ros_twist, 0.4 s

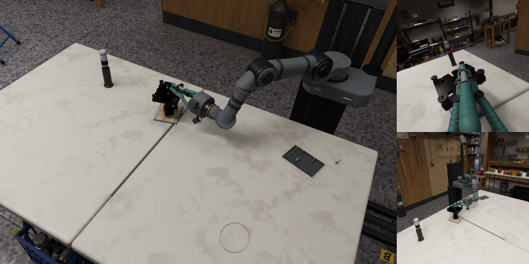R 467 -597 147, -25 -97 1, -85 23 47, 8. Base. Camera 1524 28 1098, -64 -30 -71, -46 89 4

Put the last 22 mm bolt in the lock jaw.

twist: {linear: {x: 0.000, y: -0.001, z: 0.002}, angular: {x: 0.00, y: 0.02, z: 0.00}}
gripper: {position: 0.023}
cmd_vel: {linear: {x: 0.000, y: 0.000}, angular: {z: 0.000}}
